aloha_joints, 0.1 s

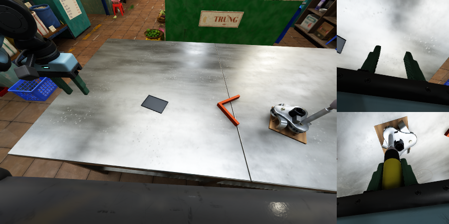R joints 23 116 12 103 -72 79 -132, 464 -504 231, 15 -9 -98, 51 86 0, 32. L joints 119 61 -72 108 93 -104 47, 490 332 171, 1 0 -100, -1 100 0, 49. Torso joints 329. Base. Camera 212 3 458, 57 3 -82, 5 -100 0
[2.078, 1.068, -1.261, 1.883, 1.625, -1.822, 0.825, 0.45, 0.408, 2.025, 0.202, 1.800, -1.258, 1.377, -2.299, 0.29, 0.329, 0.000, 0.000, 0.000]

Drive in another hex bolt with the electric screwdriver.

[2.077, 1.068, -1.261, 1.881, 1.625, -1.820, 0.823, 0.45, 0.335, 2.097, 0.275, 1.732, -1.192, 1.381, -2.316, 0.01, 0.329, 0.000, 0.000, 0.000]
